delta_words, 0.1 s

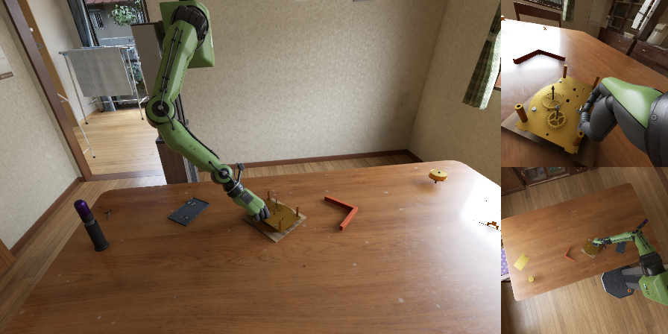R 3 653 741, 25 95 21, 70 -2 -72, 0, tips 18 39 106, 19 55 108, 7 45 63, -10 43 56. Base. Camera 1440, -3 51 86, 100 6 0

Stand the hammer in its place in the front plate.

R down 1 tipaway 0t500504498i501494497m500499501r500500500 B500500500
